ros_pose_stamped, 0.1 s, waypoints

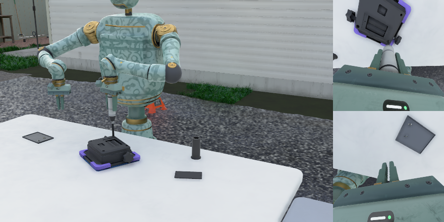R 351 -242 163, 0 0 -100, 50 -86 0, 7. L 382 124 220, 1 -1 -100, -25 -97 0, 34. Base. Camera 1791 1244 742, -83 -48 -29, -50 87 -1
right_pose: {position: {x: 0.3511, y: -0.2418, z: 0.1626}, orientation: {x: -0.965, y: -0.261, z: -0.002, w: 0.001}}
right_gripper: {position: 0.0074}
left_pose: {position: {x: 0.3820, y: 0.1243, z: 0.2200}, orientation: {x: 0.992, y: -0.128, z: 0.006, w: 0.003}}
left_gripper: {position: 0.0339}
base: {forward: 0.0000, left: 0.0000, turn_left: 0.000}

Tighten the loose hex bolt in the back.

right_pose: {position: {x: 0.3511, y: -0.2417, z: 0.1625}, orientation: {x: -0.965, y: -0.261, z: -0.002, w: 0.001}}
right_gripper: {position: 0.0087}
left_pose: {position: {x: 0.3813, y: 0.1235, z: 0.2074}, orientation: {x: 0.992, y: -0.127, z: 0.006, w: 0.002}}
left_gripper: {position: 0.0000}
base: {forward: 0.0000, left: -0.0005, turn_left: 0.000}
